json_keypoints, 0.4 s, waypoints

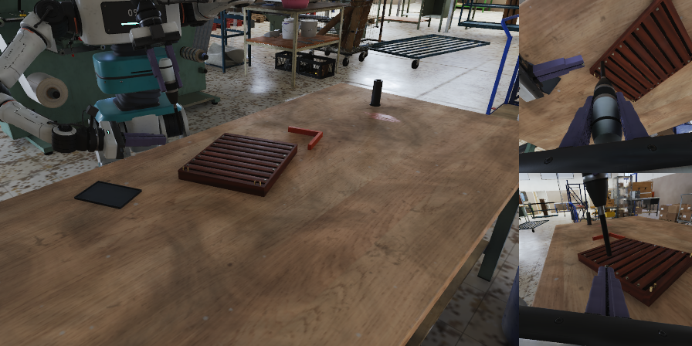R 448 -46 97, 1 98 -21, 98 -5 -20, 2. L 448 1 255, 44 8 -89, 0 100 9, 37. Base. Camera 1524 -322 559, -77 44 -47, 49 87 0
{"right": {"points": [446.8, -163.9, 122.2, 437.4, -45.9, 99.5, 458.4, -47.0, 95.1]}, "left": {"points": [395.0, -8.8, 361.8, 448.1, 29.3, 257.2, 448.3, -27.5, 252.1]}, "base": [0.0, 0.0, 0.000]}

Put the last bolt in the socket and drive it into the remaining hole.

{"right": {"points": [440.7, -136.0, 112.8, 430.1, -16.7, 99.9, 450.2, -16.6, 99.7]}, "left": {"points": [402.7, 4.9, 386.2, 445.7, 17.5, 274.4, 445.8, -3.0, 274.0]}}
